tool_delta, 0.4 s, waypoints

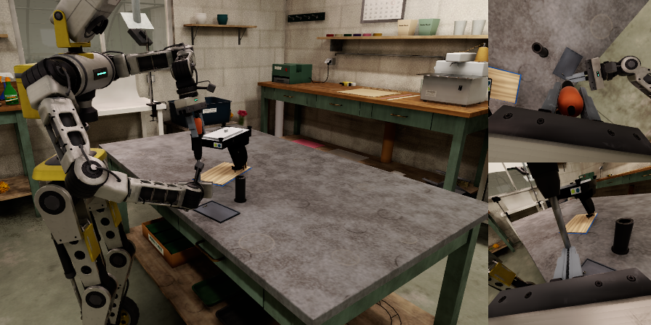R -157 475 1160, 0 21 98, 100 0 0, 2. L -153 291 1168, 23 97 -11, -45 0 -89, 34. Base. Camera 1336, 0 32 95, 100 0 0

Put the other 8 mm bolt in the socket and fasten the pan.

R500500500500500500512 L500500500500500500490 B500500500
